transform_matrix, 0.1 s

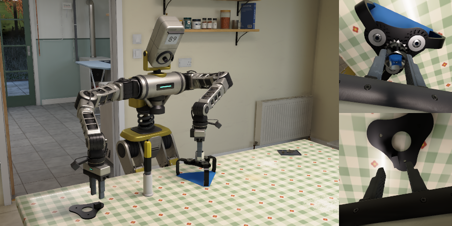R 426 -591 65, 0 0 -100, -99 -14 0, 40. L 446 -65 122, 0 1 -100, 68 -73 0, 35. Base. Camera 1661 -1254 703, -75 62 -23, 64 77 0
right matrix: 0.137 -0.991 0.000 0.426 -0.991 -0.137 0.000 -0.591 0.000 0.000 -1.000 0.065; gripper: 0.040
left matrix: 0.730 0.683 0.001 0.446 0.683 -0.730 0.005 -0.065 0.004 -0.003 -1.000 0.122; gripper: 0.035
base: 0.000 0.000 0.000

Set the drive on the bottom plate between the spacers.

right matrix: 0.138 -0.990 0.000 0.426 -0.990 -0.138 0.000 -0.591 0.000 0.000 -1.000 0.065
left matrix: 0.730 0.683 0.001 0.447 0.683 -0.730 0.005 -0.065 0.004 -0.003 -1.000 0.120; gripper: 0.049
